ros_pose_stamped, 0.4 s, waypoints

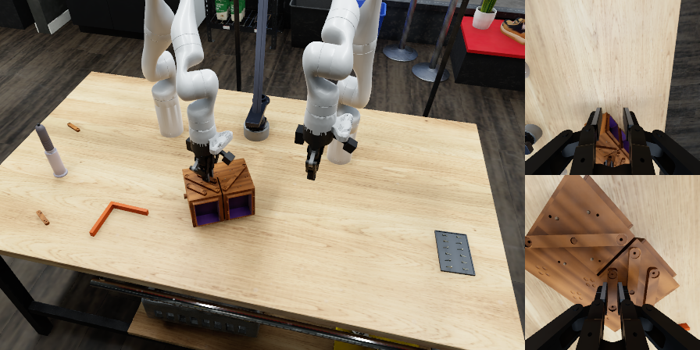R 409 -54 161, 0 0 -100, 96 -29 0, 13. L 451 260 292, 0 0 -100, 100 -8 0, 31. Camera 1250 296 1046, -69 -15 -70, -22 98 1
right_pose: {position: {x: 0.4090, y: -0.0540, z: 0.1607}, orientation: {x: -0.804, y: -0.594, z: 0.001, w: 0.001}}
right_gripper: {position: 0.0126}
left_pose: {position: {x: 0.4505, y: 0.2600, z: 0.2917}, orientation: {x: 0.736, y: 0.677, z: 0.001, w: 0.001}}
left_gripper: {position: 0.0305}

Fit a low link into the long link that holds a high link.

right_pose: {position: {x: 0.4090, y: -0.0540, z: 0.1587}, orientation: {x: -0.804, y: -0.594, z: 0.001, w: 0.002}}
right_gripper: {position: 0.0280}
